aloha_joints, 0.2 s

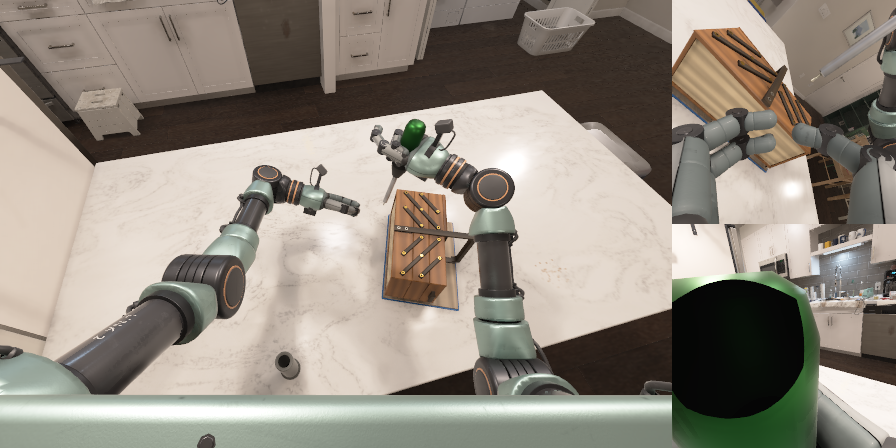R joints 11 6 106 81 -53 34, 599 -78 410, 60 79 8, 80 -60 -8, 0, tips 0 5 137, 12 -31 60, -12 -32 62. L joints 39 -7 37 70 -91 34, 558 -57 198, -16 -96 -24, -69 -6 72, 12, tips 0 15 129, 12 -14 131, -12 -14 130. Torso joints 796. Base. Head 0 56. Camera 126 0 785, 56 0 -83, 0 -100 0
[0.687, -0.119, 0.644, 1.227, -1.583, 0.594, 0.10, 0.000, 0.015, 0.129, 0.012, -0.014, 0.131, -0.012, -0.014, 0.130, 0.188, 0.099, 1.849, 1.419, -0.933, 0.600, 0.00, 0.000, 0.005, 0.137, 0.012, -0.031, 0.060, -0.012, -0.032, 0.062, 0.796, 0.000, 0.000, 0.000, 0.001, 0.977]

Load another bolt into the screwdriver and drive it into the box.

[0.646, -0.070, 0.760, 1.113, -1.641, 0.634, 0.09, 0.000, 0.015, 0.130, 0.012, -0.013, 0.131, -0.012, -0.013, 0.130, 0.231, 0.198, 1.743, 1.574, -1.099, 0.490, 0.00, 0.000, 0.018, 0.130, 0.012, 0.010, 0.019, -0.012, 0.010, 0.020, 0.796, 0.000, 0.000, 0.000, 0.001, 0.979]
